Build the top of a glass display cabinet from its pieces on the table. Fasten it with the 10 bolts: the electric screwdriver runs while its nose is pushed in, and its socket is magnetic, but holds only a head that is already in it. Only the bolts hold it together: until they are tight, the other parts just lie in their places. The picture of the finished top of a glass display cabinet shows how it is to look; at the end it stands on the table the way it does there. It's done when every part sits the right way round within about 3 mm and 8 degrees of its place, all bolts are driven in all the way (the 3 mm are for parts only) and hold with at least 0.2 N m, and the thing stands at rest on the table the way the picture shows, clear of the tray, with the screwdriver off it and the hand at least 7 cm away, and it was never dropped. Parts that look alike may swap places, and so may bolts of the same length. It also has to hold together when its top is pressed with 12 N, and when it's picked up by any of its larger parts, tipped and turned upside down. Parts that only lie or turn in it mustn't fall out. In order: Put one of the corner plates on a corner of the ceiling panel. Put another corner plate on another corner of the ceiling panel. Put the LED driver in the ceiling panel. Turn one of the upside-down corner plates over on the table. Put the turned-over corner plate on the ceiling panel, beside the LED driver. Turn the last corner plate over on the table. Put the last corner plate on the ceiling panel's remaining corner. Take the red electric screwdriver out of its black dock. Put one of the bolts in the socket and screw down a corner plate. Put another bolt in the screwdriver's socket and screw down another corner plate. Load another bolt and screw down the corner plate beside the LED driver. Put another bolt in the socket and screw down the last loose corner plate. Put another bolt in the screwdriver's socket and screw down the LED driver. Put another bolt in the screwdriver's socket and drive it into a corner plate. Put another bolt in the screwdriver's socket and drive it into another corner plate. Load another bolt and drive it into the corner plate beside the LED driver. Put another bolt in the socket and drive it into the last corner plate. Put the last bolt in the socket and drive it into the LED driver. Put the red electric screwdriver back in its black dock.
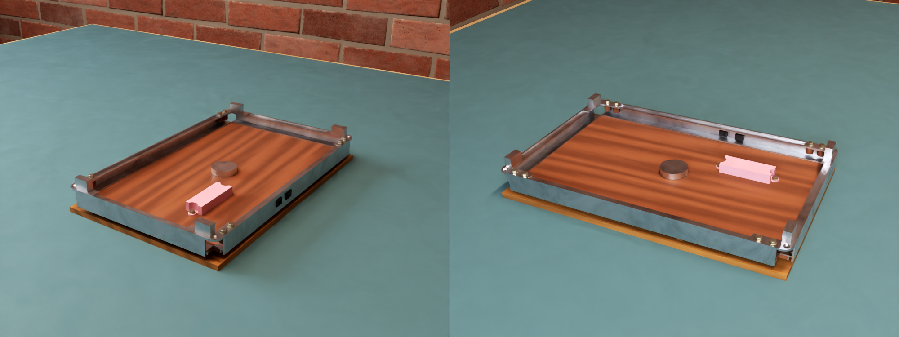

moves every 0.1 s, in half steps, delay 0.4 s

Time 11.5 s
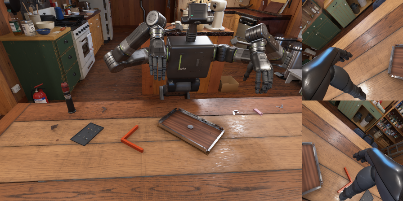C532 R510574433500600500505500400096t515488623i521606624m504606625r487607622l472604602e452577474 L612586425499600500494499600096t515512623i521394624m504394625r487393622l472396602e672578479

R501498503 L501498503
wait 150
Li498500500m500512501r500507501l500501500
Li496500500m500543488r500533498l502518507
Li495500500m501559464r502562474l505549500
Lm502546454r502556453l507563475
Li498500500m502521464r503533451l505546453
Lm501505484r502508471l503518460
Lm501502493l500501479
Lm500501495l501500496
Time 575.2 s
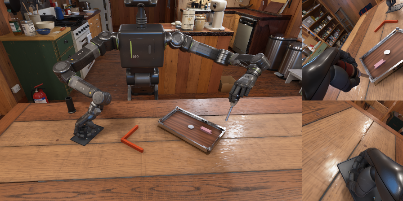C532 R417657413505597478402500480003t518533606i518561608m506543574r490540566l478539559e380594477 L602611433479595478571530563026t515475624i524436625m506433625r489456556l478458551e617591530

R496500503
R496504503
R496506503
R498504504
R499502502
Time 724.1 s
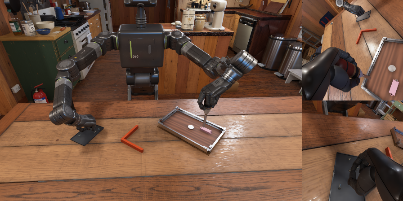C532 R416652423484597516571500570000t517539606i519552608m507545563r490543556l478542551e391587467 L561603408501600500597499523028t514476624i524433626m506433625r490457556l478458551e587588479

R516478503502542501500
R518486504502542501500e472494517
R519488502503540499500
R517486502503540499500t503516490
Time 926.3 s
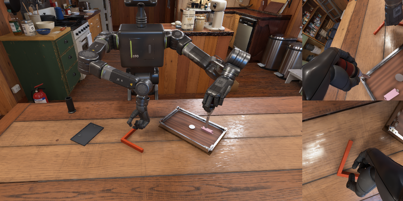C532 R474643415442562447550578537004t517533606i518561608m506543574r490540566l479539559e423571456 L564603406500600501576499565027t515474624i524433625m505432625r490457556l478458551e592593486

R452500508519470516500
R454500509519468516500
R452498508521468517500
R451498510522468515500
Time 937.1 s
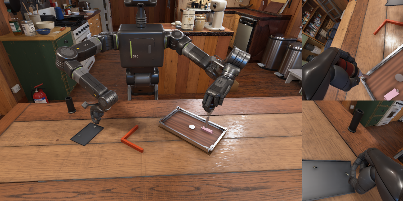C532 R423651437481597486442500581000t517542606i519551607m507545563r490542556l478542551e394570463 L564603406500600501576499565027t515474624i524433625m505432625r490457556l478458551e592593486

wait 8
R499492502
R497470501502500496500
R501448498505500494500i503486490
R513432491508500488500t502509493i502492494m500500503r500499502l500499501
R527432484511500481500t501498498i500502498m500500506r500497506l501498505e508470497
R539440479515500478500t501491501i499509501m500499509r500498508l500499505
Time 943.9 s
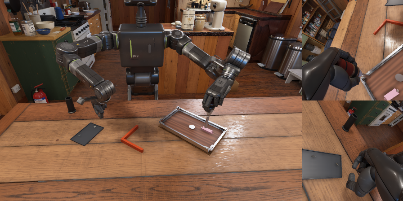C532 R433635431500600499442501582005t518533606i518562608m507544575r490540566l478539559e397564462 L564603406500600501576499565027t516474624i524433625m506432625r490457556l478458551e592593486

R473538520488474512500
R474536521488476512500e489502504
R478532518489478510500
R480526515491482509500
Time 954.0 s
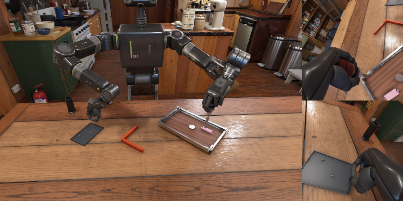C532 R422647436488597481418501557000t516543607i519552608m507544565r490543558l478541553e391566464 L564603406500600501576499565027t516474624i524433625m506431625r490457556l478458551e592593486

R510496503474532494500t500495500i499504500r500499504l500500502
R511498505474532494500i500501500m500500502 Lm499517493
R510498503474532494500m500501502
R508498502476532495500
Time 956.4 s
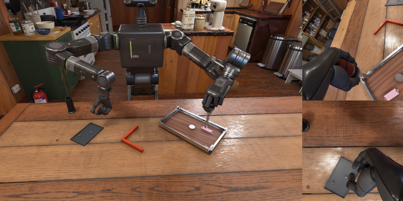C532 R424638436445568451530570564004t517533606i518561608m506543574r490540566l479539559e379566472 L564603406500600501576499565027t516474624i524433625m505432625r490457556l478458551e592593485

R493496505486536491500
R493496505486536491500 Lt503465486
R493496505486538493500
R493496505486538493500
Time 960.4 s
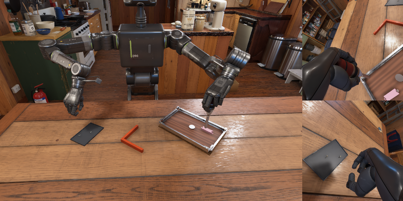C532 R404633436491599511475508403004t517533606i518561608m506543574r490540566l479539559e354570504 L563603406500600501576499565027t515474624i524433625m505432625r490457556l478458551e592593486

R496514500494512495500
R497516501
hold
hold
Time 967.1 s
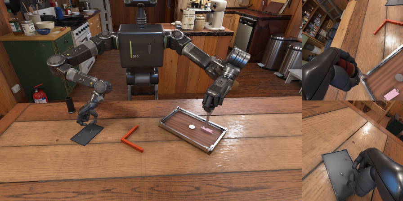C532 R418649428505598480403500477004t517533606i518561608m506543574r490540566l479539559e372586481 L563603406500600501576499565027t515474624i523432626m505432625r490457556l478458551e592593485

hold
hold
hold
hold
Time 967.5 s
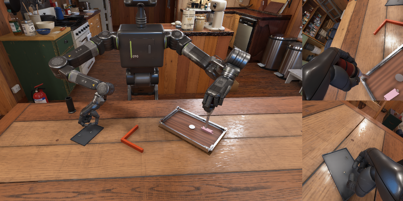C532 R419650427504597478401500483004t517533606i518561608m506543574r490540566l479539559e375587479 L563603406500600501576499565027t515474624i523432626m505432625r490457556l478458551e592593486

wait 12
Lm500516492
hold
Lt503466486
Li498518494
Lt503465486m501517493
Li498519494m501517492
hold
Li497518494
hold
R501506498498502499500
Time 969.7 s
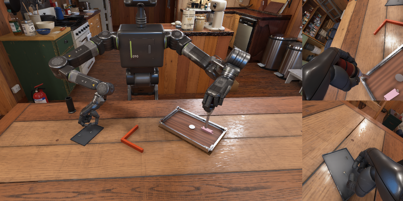C532 R419650427504597478402500483004t517533606i518561608m506543574r490540566l479539559e375587479 L563603406500600501576499565027t515474624i524433625m506431624r490457556l478458551e592593485

R503522493498504499500
R503534488500506500500 Lm499517493
R502536492
R500528496
R498514499
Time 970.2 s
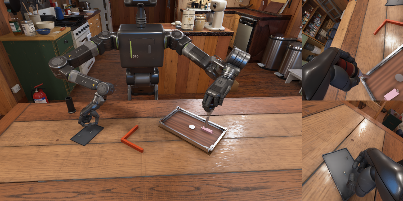C532 R419650427504597478401500483004t517533606i518561608m506543574r490540566l479539559e375588478 L563603406500600501576499565027t515474624i524433625m506432624r490457556l478458551e592593485

R497502501 Lt504466486
hold
hold
Lt504465486
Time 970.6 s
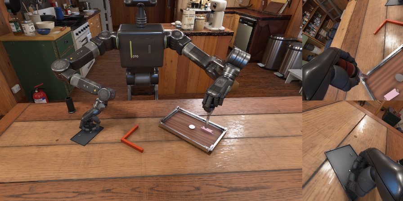C532 R420657425503597478401500486004t517533606i518561608m506543574r490540566l479539559e378591477 L564603406500600501576499565027t515474624i524433625m505432624r490457556l478458551e592593485

R500500500
R500502500
R500504500
hold
R499502502
hold
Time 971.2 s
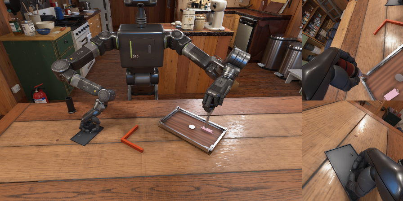C532 R420658425503597478401500486004t517533606i518561608m506543574r490540566l479539559e378592478 L564603406500600501576499565027t515474624i524433625m505432624r490457556l478458551e592593486

Lt504466486
Rt500501500i500498500
R499500502t500505500i500495500
hold
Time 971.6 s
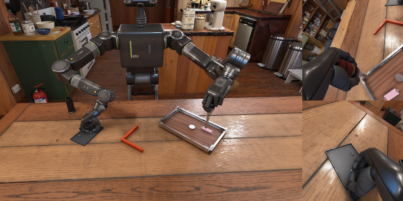C532 R420659425503597478401500486004t517533606i518561608m506543574r490540566l479539559e378592477 L564603406500600501576499565027t515474624i524433625m505432624r490457556l478458551e592593486

Ri501495500
Ri501495500
Ri501495500
R499498502t500501500
Rt500502500
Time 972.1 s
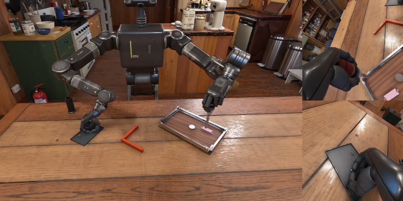C532 R420659425503597478401500486000t517536606i518558608m506543574r490540566l479539559e378592477 L564603406500600501576499565027t515474624i524433625m505432624r490457556l478458551e592593485

R499500502t500504500
Rt500504500
Rt500501499i500497498
Rt501507495i501491494m500500498r500501498l500501499
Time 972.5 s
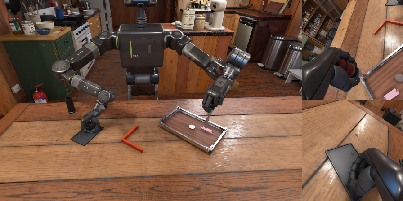C532 R420659425503597478401500486000t517538606i519552608m506543574r490540566l479539559e378592477 L564603406500600501576499565027t515474624i524433625m505432624r490457556l478458551e592593485

Rt502513492i503486490m500500497r500500497l501500497
R499498502t503516490i503484489m500500497
Rm500500497r500500497l501501497
Rm500500497r500500497l501501497
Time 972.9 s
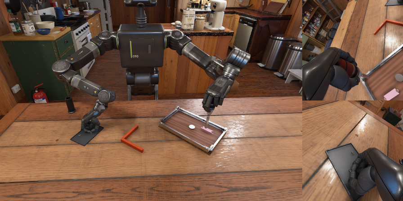C532 R420659425503597478401500486000t517540607i519553609m506543574r490540566l479539559e378592477 L564603407500600501576499565027t515474624i524433625m505432624r490457556l478458551e592593485

Rm500500497
Rm500500497r500500497l500500498
Rm500500497l500500498 Lm501516493
Rm500500497r500501497l500500498
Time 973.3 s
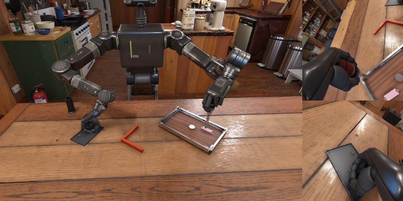C532 R420659425503597478401500486000t517539606i519552608m506543571r490540563l479539556e378592477 L564603406500600501576499565027t515474624i524433625m505432624r490457556l478458551e592593485

R499496502m500500497l500501498
R499490502r500501498
R499482502m500501498r500501498
R499474502i504485488l500501499
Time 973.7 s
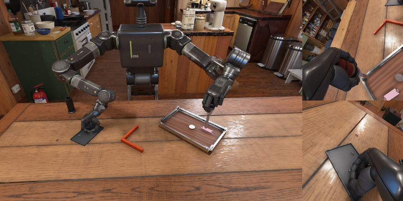C532 R420659425503597478401500486000t516539606i519551608m506543567r490540559l479540553e378592477 L564603406500600501576499565027t515474624i524433625m506432624r490457556l478458551e592593485

R497468501r500501499
R497464501m500501499r499502499
R497468501
R499482502
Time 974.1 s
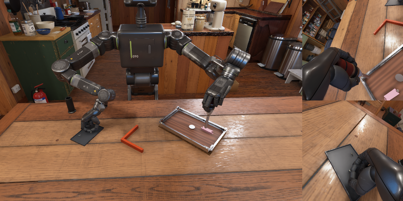C532 R420656425504597478401500486000t517539606i519551608m507544563r490541556l478541551e378591478 L563603406500600501576499565027t515474624i524433625m506431624r490457556l478458551e592593485

hold
hold
hold
hold
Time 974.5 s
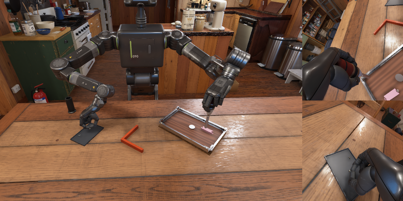C532 R419651425504597478401500486000t517539606i519551608m507545563r490543556l478542551e377589478 L563603406500600501576499565027t515474624i524433625m506431624r490457556l478458551e592593486

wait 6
Lt505465486
hold
hold
hold
R499496502 Lt504466486
R499478502498498499500 Lt503467488i498517495m499515494
R499454502496494500500 Lt503468488
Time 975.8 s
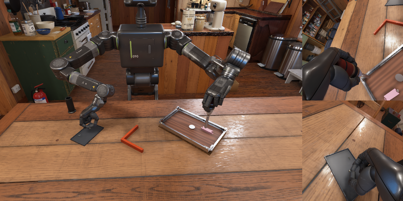C532 R419651425503597478401500486000t517539606i519551608m507545563r490543556l478542551e377589478 L563603406500600501576499565027t516474624i524433625m506432624r490457556l478458551e592593485

R499426502494488499500e479464508 Li497516495
R499406502492484498500 Lt503469488m500514494
R496394503491482496500
R496396505493482497500e472452517 Lt503469489
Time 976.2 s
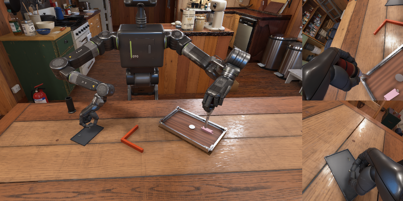C532 R419649425504597477401500485000t517539606i519551608m507545563r490543556l478542551e377589478 L563603406500600501576499565027t516474624i525433626m506432624r490457556l478458551e592593485

R498396504492482498500 Lt503470489i498516495
R501396503492480498500
R503402504490480497500
R501408503491480496500
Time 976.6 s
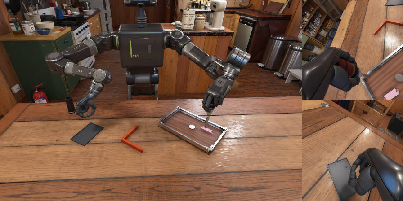C532 R419631425508596472403501474000t517539606i519551608m507545563r490543556l478542551e372581480 L564603406500600501576499565027t516474624i524432626m505431624r490457556l478458551e592593486

R505428503490476493500
R510452503488472492500e474478532
R513474504487468489500
R518488504487466489500
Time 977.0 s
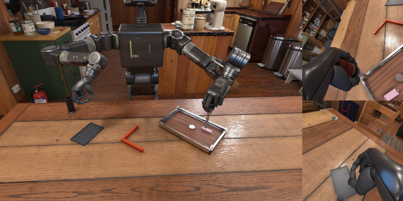C532 R420611425513594468408500461000t517539606i519551608m507545563r490543556l478542551e367573483 L564603406500600501576499565027t516474624i524433626m506432624r490457556l478458551e592593486

R518498504487464489500
R521500503485464489500
R521500503486464487500
R521500503486464487500
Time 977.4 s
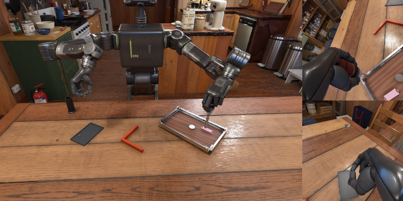C532 R422602425525590465417502444000t517539606i519551608m507545563r490543556l478542551e362568489 L563603406500600501576499565027t516474624i524433626m506432624r490457556l478458551e592593486

R519500502489464486500
R521500503489464486500
R521500503490464484500 L490486506499500502500
R521500501493464483500 L477476511496502503500
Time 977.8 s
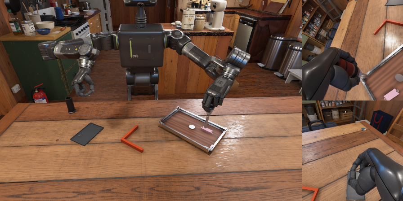C532 R428602425543584466436501423000t517539606i519551608m507545563r490543556l478542551e355570500 L563603406500600501576499565027t516474624i524433626m506432624r490457556l478458551e592593486

R520500501495464482500 L450472521495504506500
R520500501495464482500 L424476528493504510500
R520500501495464482500 L408482534491504514500
R520498501495464482500 L403484536489506513500
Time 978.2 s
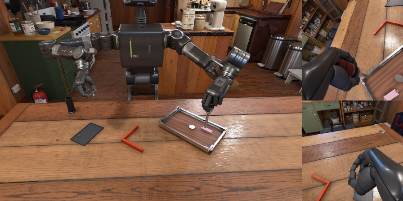C532 R432602426556578472454501411000t517539606i519551608m507545563r490543556l478542551e352571507 L562602407499600501576500565027t516474624i524433626m506432624r490457556l478458551e592593486

R522498500495464482500 L403484536489506513500t502470489
R522500500495464482500 L403484536489506513500
R522502500497464483500 L403486536490506515500
R522500500499466484500 L403486536490506515500
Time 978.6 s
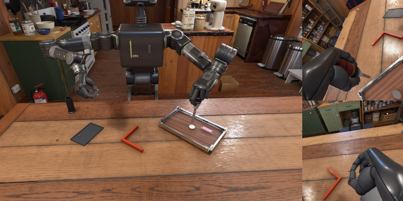C532 R437603426570570486478503403000t517539606i519551608m507545563r490543556l478542551e351571511 L547598412493600496577508563027t516474624i524433626m506432624r490457556l478458551e591597486

R523500498502466483500 L405484536490506515500
R525500499504464482500e515522463 L404482538490506515500
R525500499504462482500 L404482538491506514500t503470489
R527498500503462484500 L406484535489504513500
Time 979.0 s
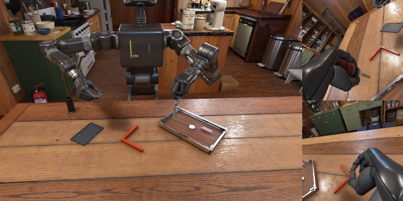C532 R442603426580560505505502400000t517539606i519551608m507545563r490543556l478542551e352573509 L525596419482598488578521558027t515474624i524433626m506431624r490457556l478458551e585604486

R527498500504464482500 L408482536489504515500
R527502500504466482500 L410486539489506515500
R522516500503470484500 L411486537490506515500
R519530498502474487500 L412484535491506514500
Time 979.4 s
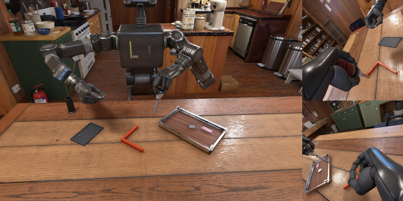C532 R446603426582551524527503404000t517540606i519551608m507545563r490543556l478542551e354576503 L508593425474595484578530554027t515474624i524433626m506432624r490457556l478458551e580608484

R511552501502484492500 L412484535491506514500
R505572503502492496500 L412486535489506513500
R503578504e515530496 L424494528490504511500
R503574504 L440504520494504508500
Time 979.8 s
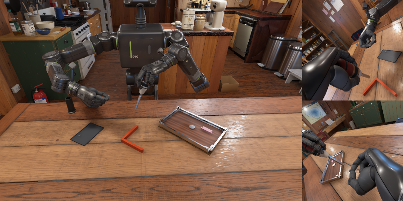C532 R450606426580540546549501413000t517540606i519551608m507545563r490543556l478542551e362586493 L487590432464590477576543548027t515474624i524433626m506432624r490457556l478458551e569614482

R504562502499500502500e518536500 L459516507497502505500
R504552502 L475526497
R504528500 L489520495m500513495e499508506
R504510502
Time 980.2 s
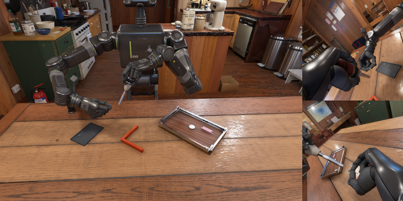C532 R451620427578538549553500415000t517540606i519551608m507545563r490543556l478542551e365592492 L470589437457586473574551543027t515474624i524433626m506432624r490457556l478458551e559617481

L502498501
hold
Li497516495
hold
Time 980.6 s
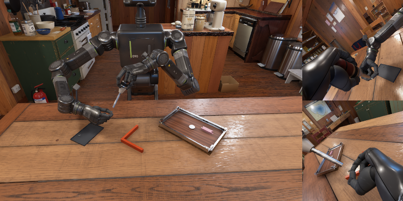C532 R451628426578538549553501415000t517540606i519551608m507545563r490543556l478542551e367597492 L467594436456586474574552543027t515474624i524433626m506431625r490457556l478458551e557619482

hold
hold
hold
hold
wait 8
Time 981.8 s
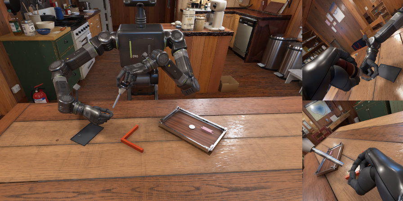C532 R451628426578539549553501415000t517540606i519551608m507545563r490543556l478542551e367597492 L467594436456586474574552543027t515474624i524433626m505431625r490457556l478458551e558619482

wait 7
L501502503
L497510501
L495518502
L493520501
L495516502
hold
hold
hold
